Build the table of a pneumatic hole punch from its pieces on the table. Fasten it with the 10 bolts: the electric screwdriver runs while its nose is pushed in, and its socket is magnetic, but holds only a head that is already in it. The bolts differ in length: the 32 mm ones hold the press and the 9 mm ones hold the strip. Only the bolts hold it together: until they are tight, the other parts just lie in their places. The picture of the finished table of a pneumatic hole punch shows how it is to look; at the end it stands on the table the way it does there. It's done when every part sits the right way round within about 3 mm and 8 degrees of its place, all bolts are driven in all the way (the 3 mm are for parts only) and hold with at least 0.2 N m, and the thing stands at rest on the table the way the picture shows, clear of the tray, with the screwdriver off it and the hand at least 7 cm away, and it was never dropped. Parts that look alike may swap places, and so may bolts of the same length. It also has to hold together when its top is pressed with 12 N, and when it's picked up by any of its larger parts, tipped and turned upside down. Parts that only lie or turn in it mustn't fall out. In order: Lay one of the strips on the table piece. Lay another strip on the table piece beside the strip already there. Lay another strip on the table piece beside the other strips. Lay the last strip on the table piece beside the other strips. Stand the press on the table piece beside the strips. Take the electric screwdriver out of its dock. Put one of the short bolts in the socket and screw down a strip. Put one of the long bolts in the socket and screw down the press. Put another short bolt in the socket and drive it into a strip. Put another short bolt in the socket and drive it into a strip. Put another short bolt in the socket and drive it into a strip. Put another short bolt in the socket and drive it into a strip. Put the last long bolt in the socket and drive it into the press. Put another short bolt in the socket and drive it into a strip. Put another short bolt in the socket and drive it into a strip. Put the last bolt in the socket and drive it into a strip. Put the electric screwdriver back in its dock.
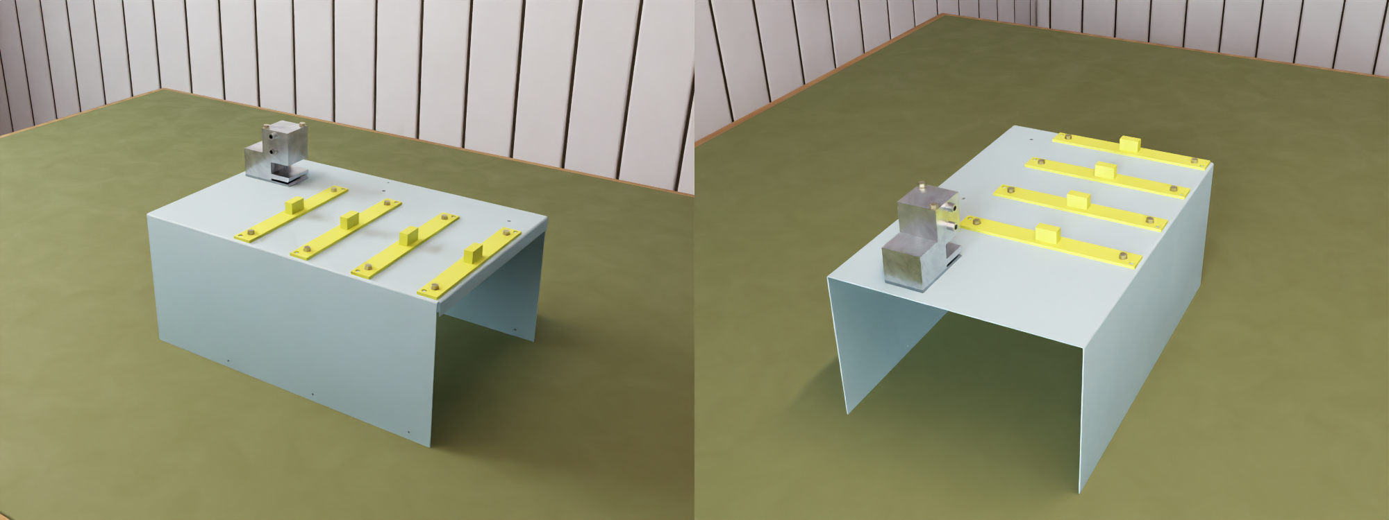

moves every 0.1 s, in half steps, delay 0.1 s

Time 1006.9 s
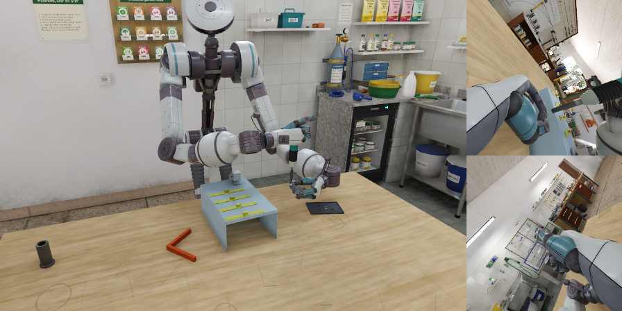C522 R574590562561499579579500439000t586616598i531553587m507553587e430627596 L559650545400495493494482598000t524450633i528435635m509445582e560645676

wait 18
Re494494492
Re481482477
Re464466460
Re457454449
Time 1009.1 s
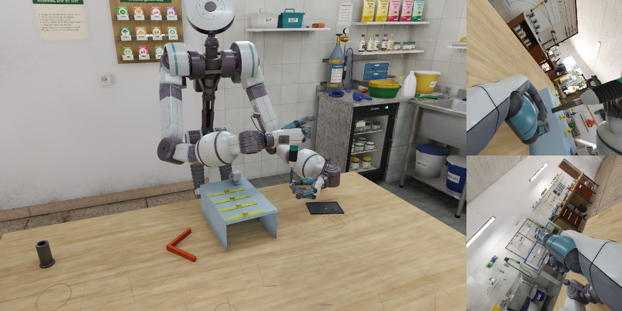C522 R574590562561499579579500439000t586616598i531553587m507553587e428626595 L559650546400495493494482598000t524450633i528435635m509445581e560645676

Re459450449
Re463448452
Re467448456
Ri501501493e478462469
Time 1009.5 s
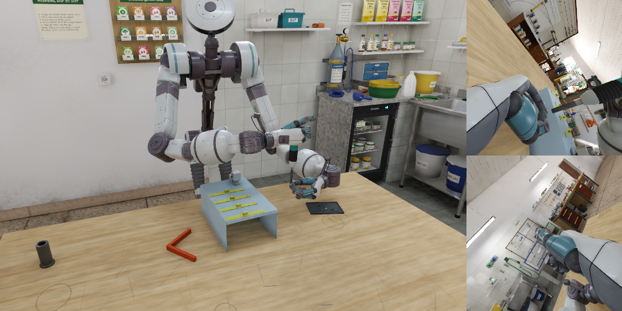C522 R574590562561499579579500439000t586616598i531553587m507553587e421617586 L559650545400495493494482598000t524450633i528435635m509445581e560645676

Re491482485
Re496494494
Re498494496
hold
